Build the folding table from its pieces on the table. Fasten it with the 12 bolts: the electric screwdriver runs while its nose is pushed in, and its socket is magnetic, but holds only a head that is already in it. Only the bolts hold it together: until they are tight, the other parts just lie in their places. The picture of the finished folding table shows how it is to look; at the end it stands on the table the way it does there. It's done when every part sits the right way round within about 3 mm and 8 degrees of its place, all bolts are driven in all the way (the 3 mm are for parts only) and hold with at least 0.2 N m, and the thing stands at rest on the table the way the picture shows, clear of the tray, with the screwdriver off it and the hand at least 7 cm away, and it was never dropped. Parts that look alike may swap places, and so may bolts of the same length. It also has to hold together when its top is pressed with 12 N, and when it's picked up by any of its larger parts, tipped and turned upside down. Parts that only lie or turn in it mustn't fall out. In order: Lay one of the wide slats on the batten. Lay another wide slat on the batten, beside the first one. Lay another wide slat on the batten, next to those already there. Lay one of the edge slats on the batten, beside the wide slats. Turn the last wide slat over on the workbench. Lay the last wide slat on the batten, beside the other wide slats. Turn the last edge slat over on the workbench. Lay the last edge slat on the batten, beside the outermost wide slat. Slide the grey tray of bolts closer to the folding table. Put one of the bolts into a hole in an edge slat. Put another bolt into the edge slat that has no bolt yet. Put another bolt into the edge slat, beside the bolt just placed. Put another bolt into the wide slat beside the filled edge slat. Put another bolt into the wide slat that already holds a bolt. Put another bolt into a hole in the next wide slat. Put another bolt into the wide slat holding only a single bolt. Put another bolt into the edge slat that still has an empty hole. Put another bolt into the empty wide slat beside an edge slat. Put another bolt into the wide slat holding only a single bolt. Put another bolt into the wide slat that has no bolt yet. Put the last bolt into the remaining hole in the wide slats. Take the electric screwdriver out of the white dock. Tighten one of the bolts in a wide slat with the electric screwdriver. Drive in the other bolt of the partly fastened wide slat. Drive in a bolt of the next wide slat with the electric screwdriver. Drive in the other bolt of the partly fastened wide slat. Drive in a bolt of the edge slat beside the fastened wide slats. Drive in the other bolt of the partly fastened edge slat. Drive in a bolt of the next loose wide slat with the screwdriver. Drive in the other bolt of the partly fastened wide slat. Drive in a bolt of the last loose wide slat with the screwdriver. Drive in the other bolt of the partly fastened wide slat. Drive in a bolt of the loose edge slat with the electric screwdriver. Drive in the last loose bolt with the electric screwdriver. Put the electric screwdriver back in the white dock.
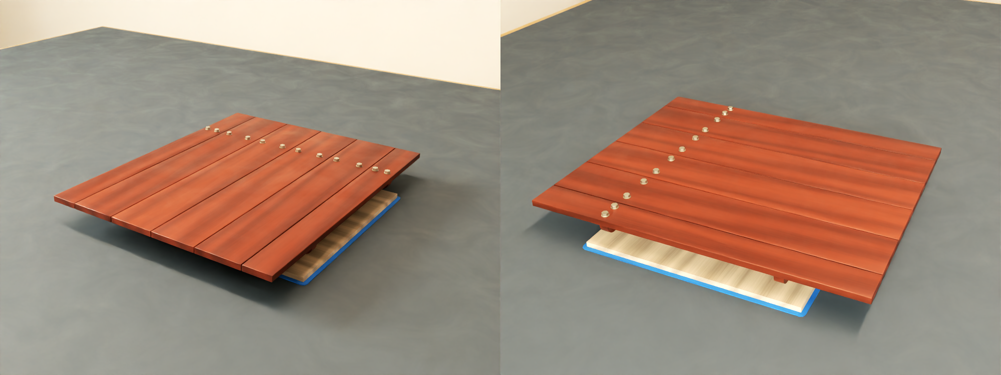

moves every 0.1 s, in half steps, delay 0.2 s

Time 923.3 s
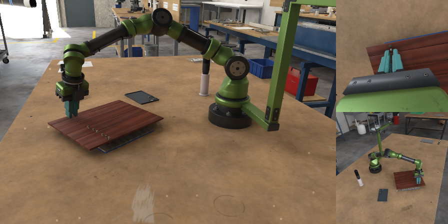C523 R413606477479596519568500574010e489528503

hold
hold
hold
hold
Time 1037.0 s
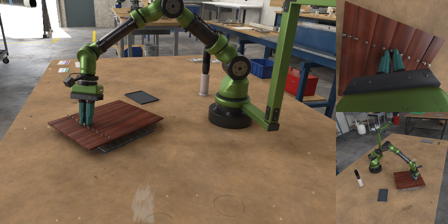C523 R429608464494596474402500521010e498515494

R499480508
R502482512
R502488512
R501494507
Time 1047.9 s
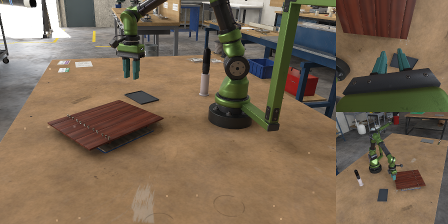C523 R463582522499600499410500544035e530491504

R573472577514514491500
R573474570514514491505
R576472567514514491500
R583470566514516489504
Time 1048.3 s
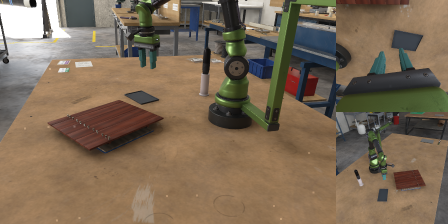C523 R478576539505600508415500553044e540488505

R586466567514516489500
R586464567514516489505
R585464562514516489500
R583464554513516487505
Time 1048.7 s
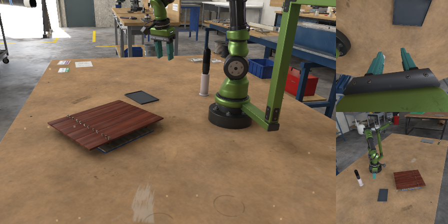C523 R496569554513598517422500562053e550487505

R584464545514516486500
R587462540514516486505
R590462537513518484500
R595462533511518485505
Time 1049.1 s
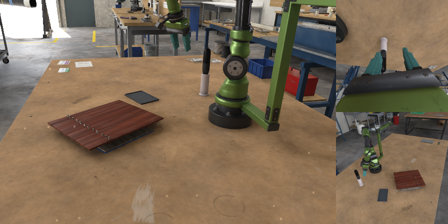C523 R515561565524594524430500571063e558486503

R593464532511518485500
R588468531511516485500
R570480525510514487500
R550490516507510489500
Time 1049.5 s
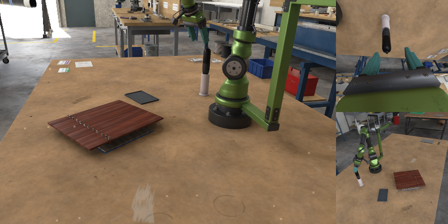C523 R535553572537589528440500580068e566486501

R528496508
R510500502500502497505
hold
hold
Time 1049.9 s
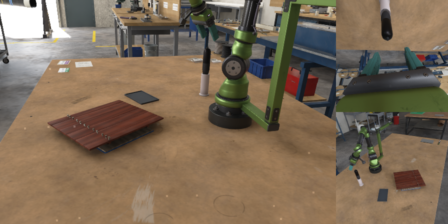C523 R545551575544585529445500583068e568487499

hold
R498500501500500500504
R498500501500500500497
hold
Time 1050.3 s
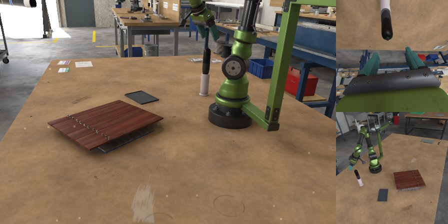C523 R545551575545585529445501584073e567486500

hold
hold
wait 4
R502506499500500500492
R502530496
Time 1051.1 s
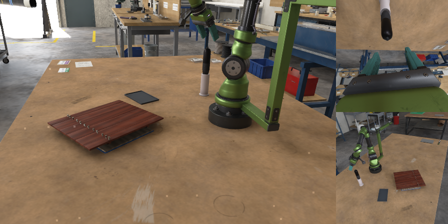C523 R544551575545585529445501584070e567486500

R501556494500500500485
R502570493
R502572493501500502487
R500570497
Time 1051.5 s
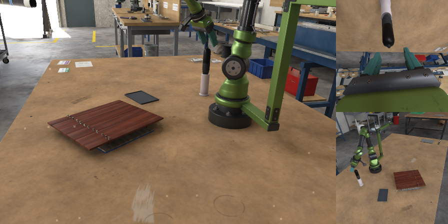C523 R545560574545585529445501584056e566486500

R499566498500500500497
R497554497
R499538496
R500520497
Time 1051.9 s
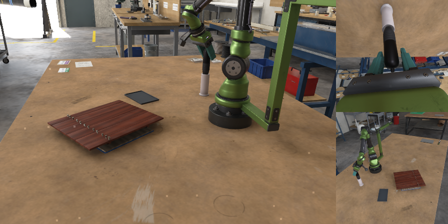C523 R545574574545585529446501584047e561486503

hold
hold
R500498500500500500460
R500500500500500500460
R498500501500498500460
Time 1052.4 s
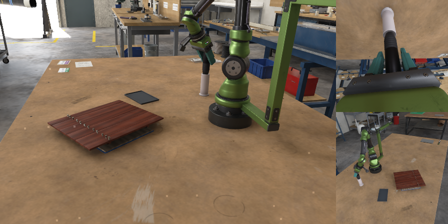C523 R545578573545585529445500584047e558486505

hold
R500500500500500500462
hold
hold
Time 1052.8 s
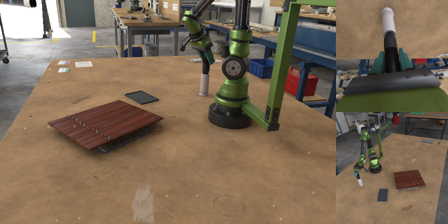C523 R545578573545585529445500584038e558486505

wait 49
R500498500
R500478497
R502452496
R499426498
R497414503
R496408501
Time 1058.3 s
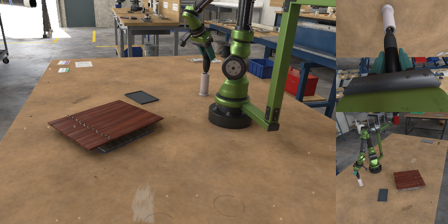C523 R545571573544585529445500584038e561486503

R493410498500496500500
R464438491500476500500
R430472485500456500500
R410494478502442499500
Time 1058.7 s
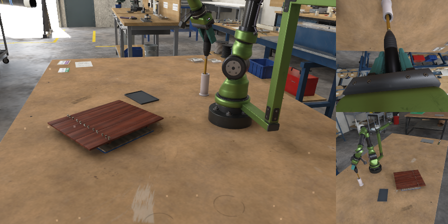C523 R543553572543585530442500582038e569487499

R403504473500438500500
R400508473500438500500
R402508475500436500500
R401508470500436500500
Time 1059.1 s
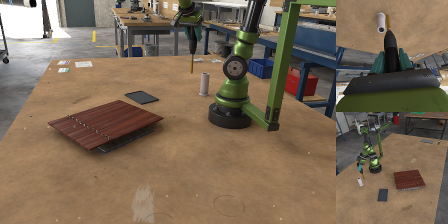C523 R526551568530585544416500555038e572487499

R400506463498438501500
R404506452498440501500
R412506443498442501500
R412510437500444500500
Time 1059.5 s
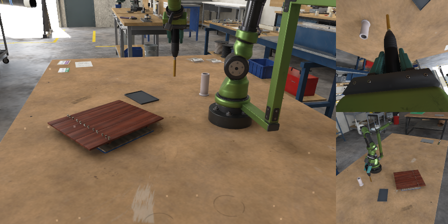C523 R502553560503585553400501505038e570487500

R410514434500446500500
R413514432498448501500
R415512428498448501500
R419506427501448502500
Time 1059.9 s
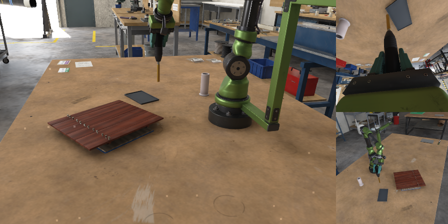C523 R483556546482585550406501465038e567486501

R423502426501450502500
R426504426498454501500
R428506425498454501500
R430506421500456500500
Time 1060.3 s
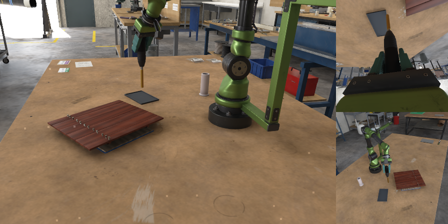C523 R466558530464585539426501432038e561486502

R432504414500458500500
R435504408498458501500
R439506407498460501500
R444506409500462500500
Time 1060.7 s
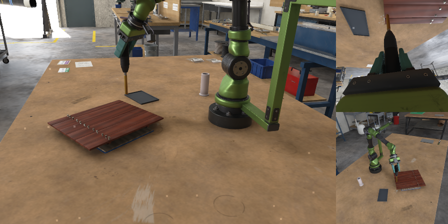C523 R453559515455585528448501414038e553486501

R446506409500462500500
R445504411498462501500
R445500408498464501500
R448498408500464500500
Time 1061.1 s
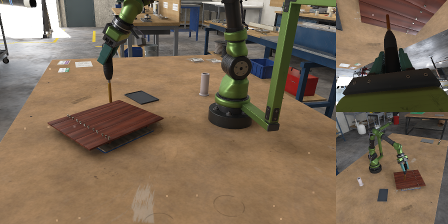C523 R439561492449585511479500402038e543488498

R449498407500464500500
R450502411498464501500
R453506417498466501500
R463512440501476502500
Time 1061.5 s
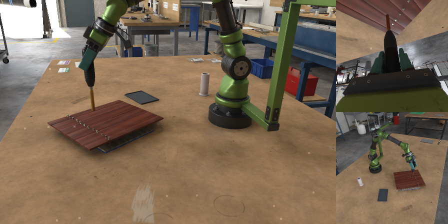C523 R429561475448585499503500400038e531491494

R477516462501486502500
R489510483498492501500
hold
hold
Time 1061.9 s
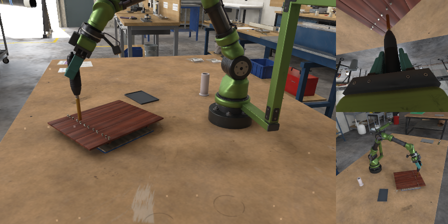C523 R421565460449585488523500403038e522496492

hold
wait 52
R507502502
R519506505
R522508505
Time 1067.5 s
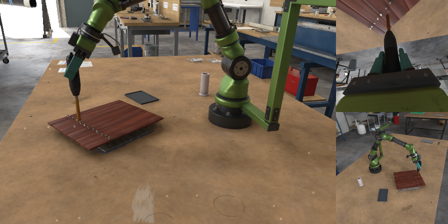C523 R420565460449585487523500403038e521496492

R514508504
R505510503
R503508503
R501506502
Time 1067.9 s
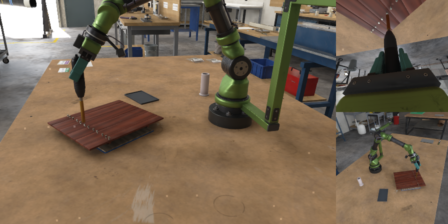C523 R424567461448585487523500403038e524495493

R501506502
R501506502
R501506502
R500508500
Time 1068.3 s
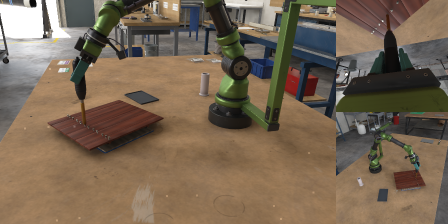C523 R424568462448585487523500403038e524495493

R498510501
R501512502
R501514502
R501514502
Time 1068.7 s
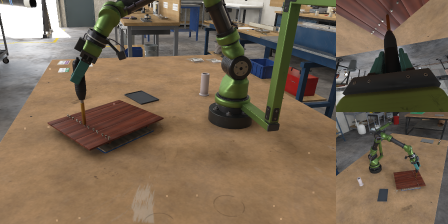C523 R424569462448585487523499403038e523495493

R501514502
R501516502
hold
R500514500
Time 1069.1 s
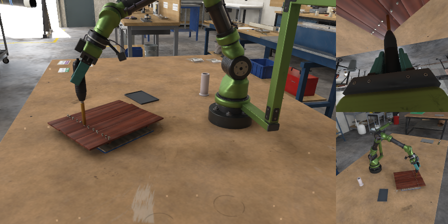C523 R424570462448585487523499403038e523495493

hold
hold
hold
hold
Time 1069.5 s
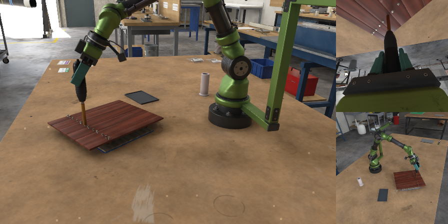C523 R424570462448585488523500403038e523495493

hold
hold
R500512497
hold
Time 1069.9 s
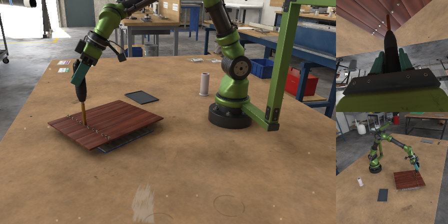C523 R424570462448585488523500403038e523495493

hold
hold
hold
R500512500
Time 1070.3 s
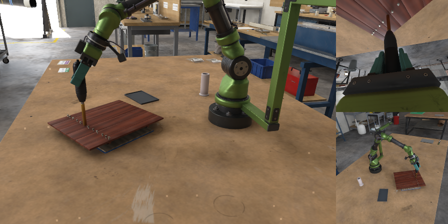C523 R424570462448585488523500403038e523495493

hold
hold
R500510497
hold
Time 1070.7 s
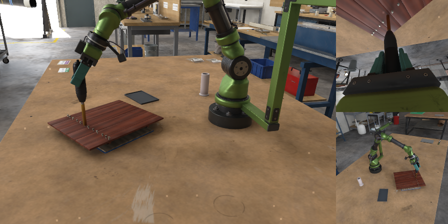C523 R424571462449585488523500403038e523495493

hold
R500512500
hold
hold
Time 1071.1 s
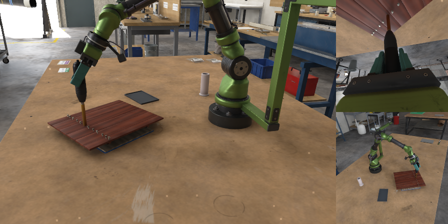C523 R424571462449585488523500403038e523495493

hold
hold
hold
hold
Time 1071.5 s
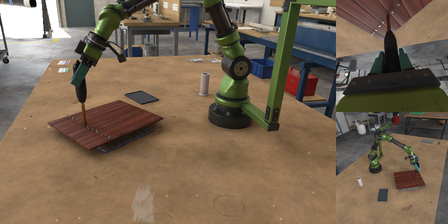C523 R424571462449585488523500403038e523495493

R500512500
hold
hold
hold
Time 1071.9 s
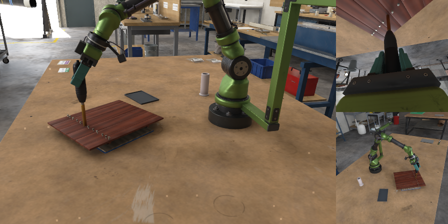C523 R424571462449585488523500403038e523495493

hold
hold
R500512500
hold
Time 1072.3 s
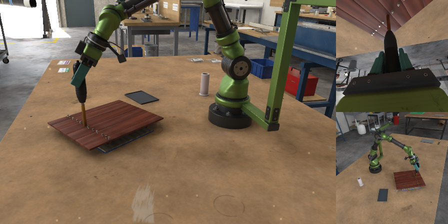C523 R424571462449585487524500403038e523495493

hold
R502510499
R500510497
hold
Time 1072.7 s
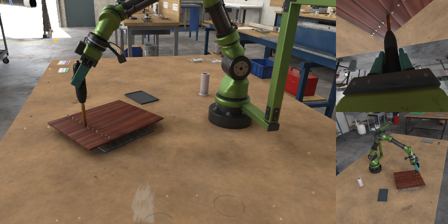C523 R424571462449585487524500403038e523495493

hold
hold
R500510500
hold
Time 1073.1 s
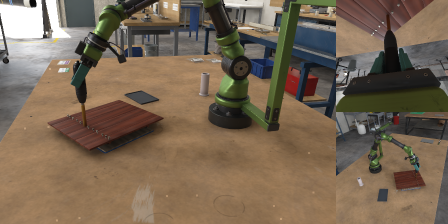C523 R424571462449585487524500403038e523495493

hold
hold
hold
hold
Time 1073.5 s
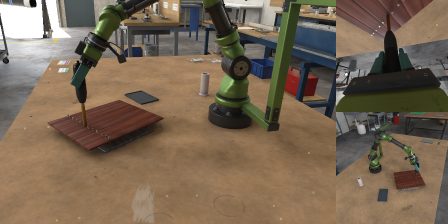C523 R424571462449585488524500403038e523495493

hold
hold
hold
hold
hold
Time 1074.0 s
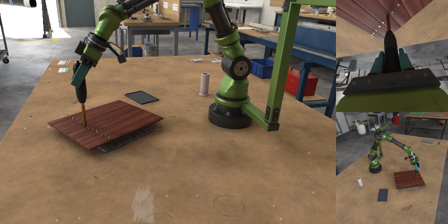C523 R424571462449585488524500403038e523495493

hold
hold
hold
hold
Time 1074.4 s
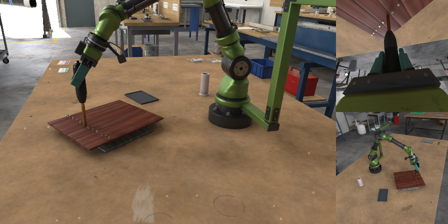C523 R424571462449585488524500403038e523495493

hold
hold
hold
hold
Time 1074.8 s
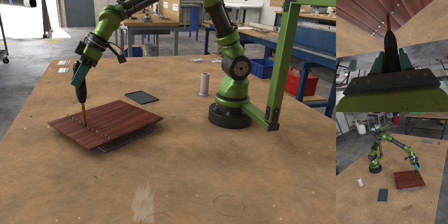C523 R424571462448585488524500403038e523495493

hold
hold
hold
hold
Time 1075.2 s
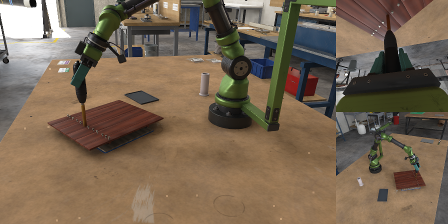C523 R424571462448585488524500403038e523495493

hold
hold
hold
hold
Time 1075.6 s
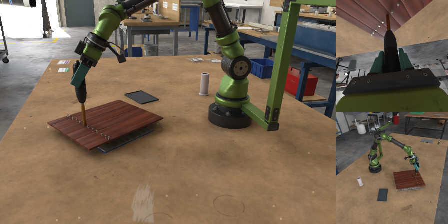C523 R424571462448585488523500403038e523495493

hold
hold
hold
hold
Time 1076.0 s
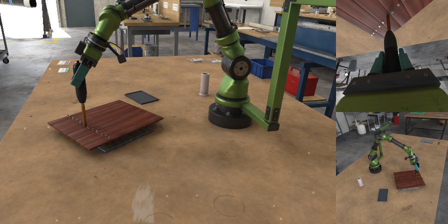C523 R424571462448585488523500403038e523495493

hold
hold
hold
hold
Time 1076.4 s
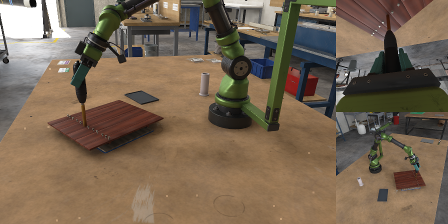C523 R424571462448585488523500403038e523495493

hold
hold
hold
hold
